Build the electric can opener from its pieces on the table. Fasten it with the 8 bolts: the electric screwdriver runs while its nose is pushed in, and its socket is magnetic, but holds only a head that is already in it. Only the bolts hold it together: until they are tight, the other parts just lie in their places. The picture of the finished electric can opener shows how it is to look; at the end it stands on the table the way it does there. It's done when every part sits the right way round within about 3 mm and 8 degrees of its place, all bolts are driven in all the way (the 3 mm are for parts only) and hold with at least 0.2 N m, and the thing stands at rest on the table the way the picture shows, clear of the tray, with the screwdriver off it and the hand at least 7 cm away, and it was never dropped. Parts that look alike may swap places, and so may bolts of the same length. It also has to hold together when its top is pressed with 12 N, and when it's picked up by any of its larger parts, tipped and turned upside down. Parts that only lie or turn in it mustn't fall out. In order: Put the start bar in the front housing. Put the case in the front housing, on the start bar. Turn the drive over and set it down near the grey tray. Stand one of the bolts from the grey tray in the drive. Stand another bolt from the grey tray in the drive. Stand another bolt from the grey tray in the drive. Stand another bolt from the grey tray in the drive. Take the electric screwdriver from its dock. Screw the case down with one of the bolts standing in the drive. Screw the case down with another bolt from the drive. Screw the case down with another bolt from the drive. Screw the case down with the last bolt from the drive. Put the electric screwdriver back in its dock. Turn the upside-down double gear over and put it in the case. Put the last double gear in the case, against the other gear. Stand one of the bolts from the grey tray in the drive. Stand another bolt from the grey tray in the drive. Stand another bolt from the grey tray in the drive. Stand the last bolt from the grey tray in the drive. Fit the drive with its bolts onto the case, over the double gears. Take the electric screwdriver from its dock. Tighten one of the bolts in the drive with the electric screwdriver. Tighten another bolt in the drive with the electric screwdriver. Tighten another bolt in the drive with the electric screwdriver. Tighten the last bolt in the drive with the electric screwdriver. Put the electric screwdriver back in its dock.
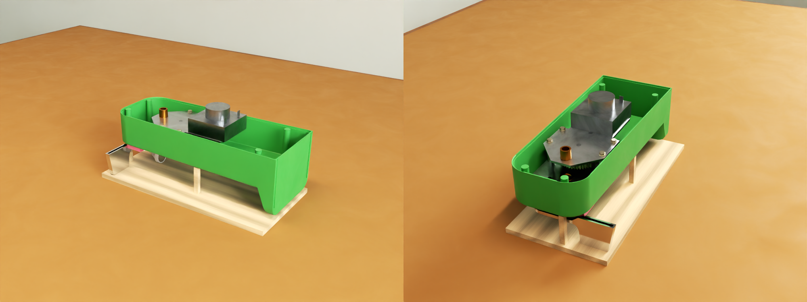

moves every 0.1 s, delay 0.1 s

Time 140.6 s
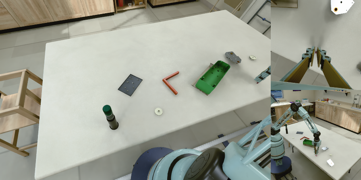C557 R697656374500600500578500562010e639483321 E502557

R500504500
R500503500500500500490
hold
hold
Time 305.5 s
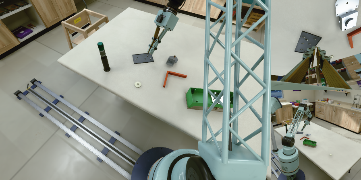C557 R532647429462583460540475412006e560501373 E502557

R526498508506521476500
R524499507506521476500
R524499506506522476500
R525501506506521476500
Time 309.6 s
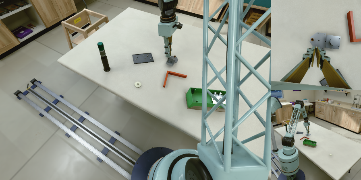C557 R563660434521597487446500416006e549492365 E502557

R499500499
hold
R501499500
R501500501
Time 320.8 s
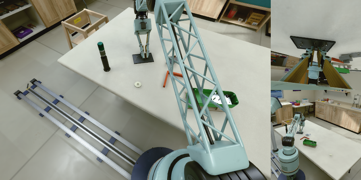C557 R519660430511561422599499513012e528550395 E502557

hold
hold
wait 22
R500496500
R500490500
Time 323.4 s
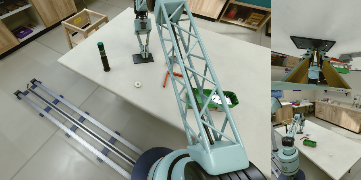C557 R519660430511561422599499513006e528550395 E502557

R502481500501499501500
R505473499503498502500
R513470497507495505500
R521472496510493507500
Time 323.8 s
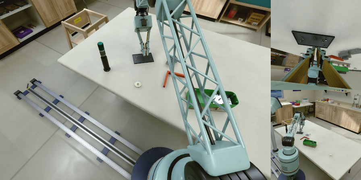C557 R521651430511564424599501515006e529539391 E502557

R528475495513491508500
R532480496515489509500
R535484495517488510500
R537488495518488511500
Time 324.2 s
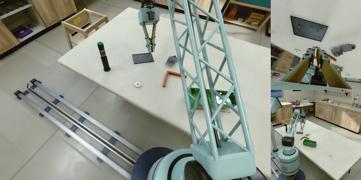C557 R533642428512577438595509529006e537512379 E502557

R538489495519487511500
R540490495520486511500
R542493494522485512500
R544496494523485513500
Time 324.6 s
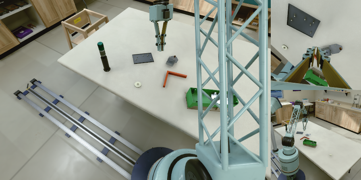C557 R548639426507592461586515549006e549488362 E502557

R545500493523485514500
R544504493522485514500
R541507494520486512500
R537509495518488510500
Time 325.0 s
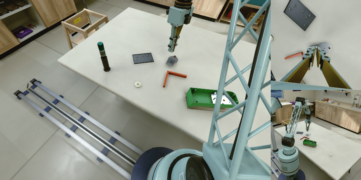C557 R566640423493599491570512571006e566473345 E502557

R533512496515490509500
R530514496514491508500
R524519499512492507500
R518522499509494506500
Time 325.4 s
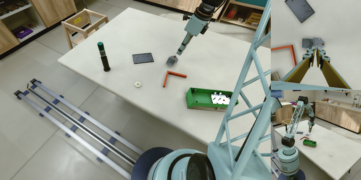C557 R580645421481598509557503582006e579471341 E502557

R510526501506496504500
R502526502
R498520502
R497514502
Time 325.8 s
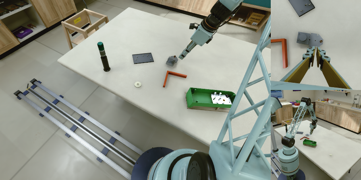C557 R583655422475596515553500585006e585477346 E502557

hold
R499501500
hold
hold
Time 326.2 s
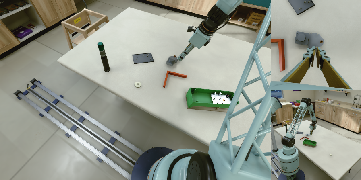C557 R583657422476596515553500585006e585477347 E502557

hold
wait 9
R500501500
R501503500
R501504500
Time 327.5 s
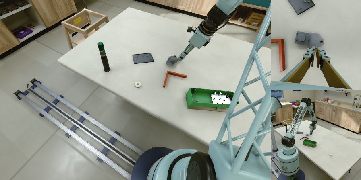C557 R583658422476596515553500585006e585478347 E502557

R500504499
R500503499
hold
R500502500
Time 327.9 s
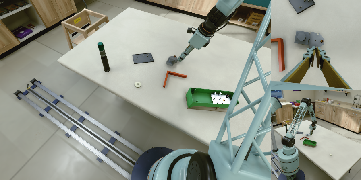C557 R583659422476596515553500585006e585478348 E502557

R498503501
R498504501
R500502499
R501501499
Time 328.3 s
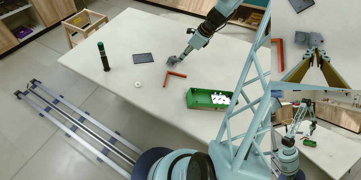C557 R583660422476596515553500585006e585479349 E502557

R501501501
R500501502
R499500500
hold
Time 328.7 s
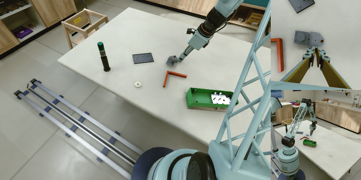C557 R583660422476596515553500585006e585479349 E502557

R501500500
hold
R499500501
R498499500
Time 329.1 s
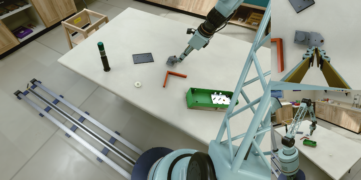C557 R583660422476596515553500585006e585479349 E502557

R499500500
hold
hold
hold
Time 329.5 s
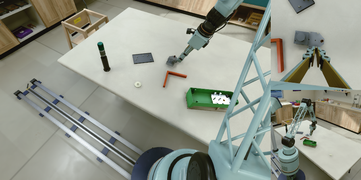C557 R582660422476596515553500585006e585479349 E502557

hold
hold
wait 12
R500500500500500500504
hold
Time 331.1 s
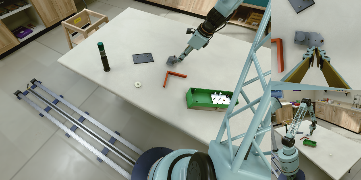C557 R582660422476596515553500585006e585479349 E502557

hold
hold
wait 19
R501498499
R503492498501501500500
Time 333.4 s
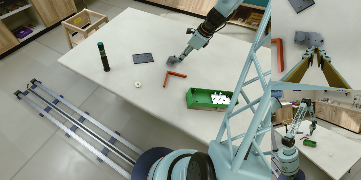C557 R583660422476596515553500585011e585479348 E502557

R504485496501503500500
R504477495501507502500
R501472495500512505504
R494472495499519509500
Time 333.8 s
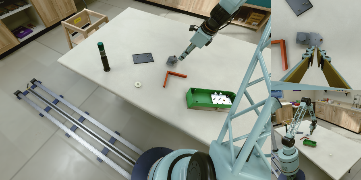C557 R584651420475595519562500579011e585473342 E502557

R486477496497524512500
R480483498495527514496
R477486499494527515500
R476489499493526516500
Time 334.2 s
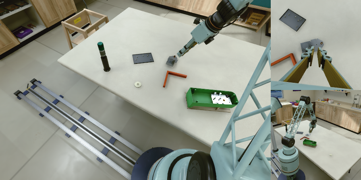C557 R577643419467591525585517551012e584468335 E502557

R476491500493525517500
R477494501493525517500
R476495501492525518500
R476495502492525518500
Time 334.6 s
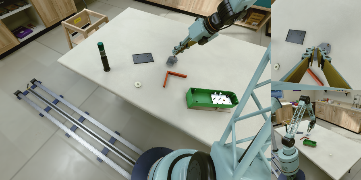C557 R567640419457585530590540515012e584467335 E502557

R476495502491524518500
R477496501491524518500
R477497502490524518500
R476498502490523518500
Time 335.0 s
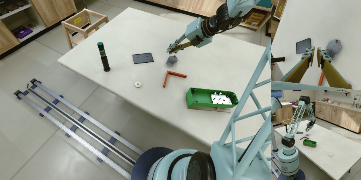C557 R558639420449578536577560477012e583468336 E502557

R476498502490523518500
R477499501489523519500
R477499501489523519500
R477500502489522518500
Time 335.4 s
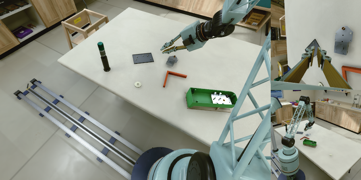C557 R548638420444571542547569445012e582470338 E502557

R475499501489522518500
R475500501488522518500
R475501501488522518500
R475502501488521518500
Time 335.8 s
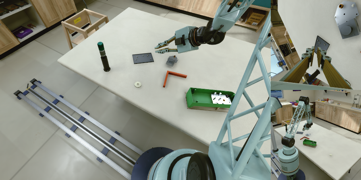C557 R538638420442565549508565424012e578471342 E502557

R473503501488521519500
R472503501487521519500
R471504502487521518500
R470505502487521518500
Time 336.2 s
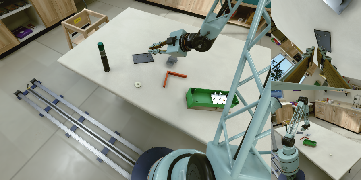C557 R526640421442559556468546417012e571474347 E502557

R470508503487521518500
R469510503488521518500
R468513504488521517500
R468519504488520516500
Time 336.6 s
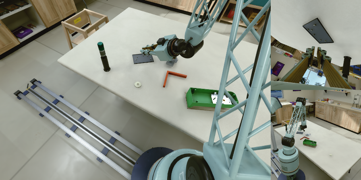C557 R513644422445556562436519426012e559479353 E502557

R471524504489517514500
R480527503492510509500
R489524501495504504500
R497519499
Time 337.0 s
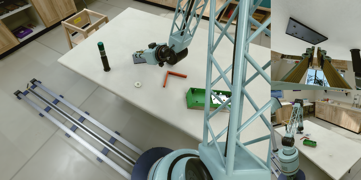C557 R504654423448557564422500437012e549487361 E502557

R499513499499500500500
hold
hold
hold
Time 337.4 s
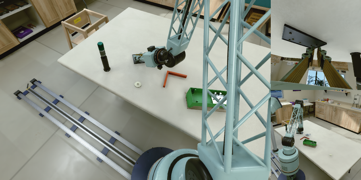C557 R504657423448557563422499437012e548490364 E502557

hold
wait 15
R500501500
R500504499
R500508499
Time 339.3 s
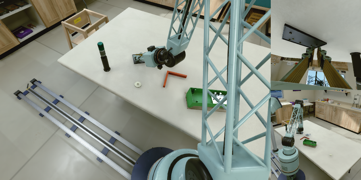C557 R504658423448558563423499437012e548491364 E502557

R500507499
R500505500
hold
hold
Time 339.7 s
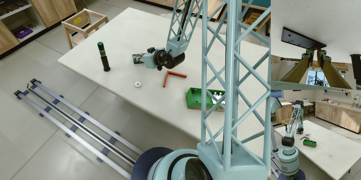C557 R504660423448557563423499437012e548493366 E502557

R500501500500500500495
hold
R500499499
R500500500
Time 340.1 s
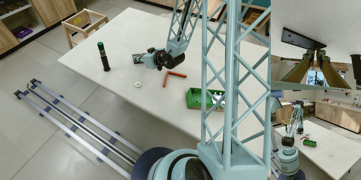C557 R504660423448557563423499437006e548493366 E502557

hold
hold
hold
hold
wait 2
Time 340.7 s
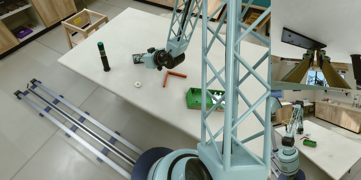C557 R504660423448557563423499437006e548493366 E502557

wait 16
R500496500
R500489500
R502483501499500498500
R506480502497499496500
R512481502493498493500
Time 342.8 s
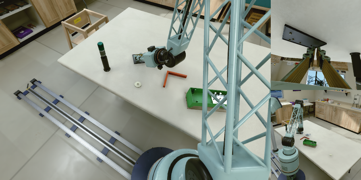C557 R505655423449558563423500437006e549486360 E502557

R520484502489496489500
R523487502488496487500
R524491503488496486500
R522494502488497487500
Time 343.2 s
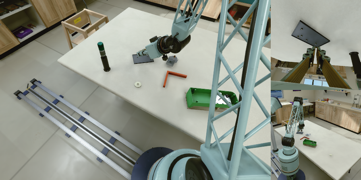C557 R512649424455573552426502433006e552473346 E502557

R521495503490497488500
R518497503492498489500
R515499503493498490500
R511499502494499492500
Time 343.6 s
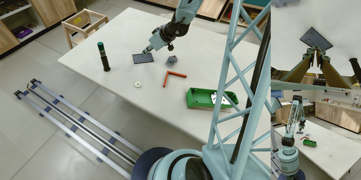C557 R521647425465585540430504429006e552469341 E502557

R511499502495499493500
R508499501495499494500
R508499501495499494500
R509500501495499494500
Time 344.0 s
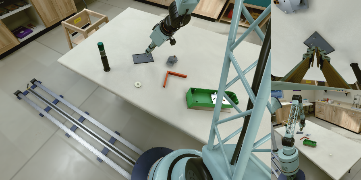C557 R525646426471590533431505427006e551468340 E502557

R510500502495499494500
R509500501495499494500
R509500501494498493500
R511500500494498492500
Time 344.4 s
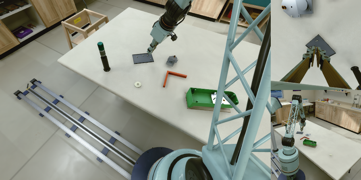C557 R529646427478594526433505426006e550468340 E502557

R512500501494498492500
R514501500492498491500
R517502502491497489500
R520502502490497488500
